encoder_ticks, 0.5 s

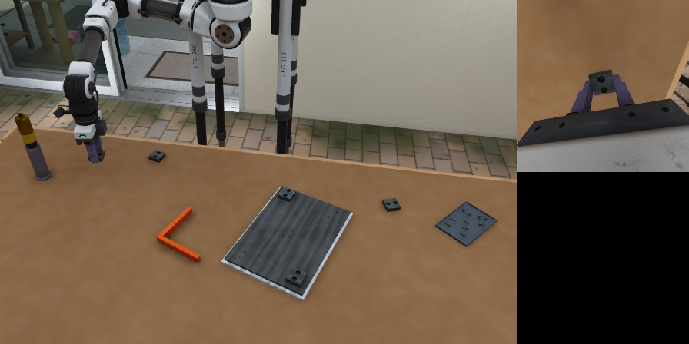R joints 97 100 -107 108 -85 71 89, 573 -342 822, 0 0 -100, -99 -17 0, 37. Torso joints 625. Base. Camera 1562 315 1671, -75 -13 -64, -18 98 1
3151,3188,833,3274,1081,2857,3057,37,625,0,0,2048

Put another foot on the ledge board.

3006,3185,853,3329,1064,2874,3106,0,624,0,0,2048
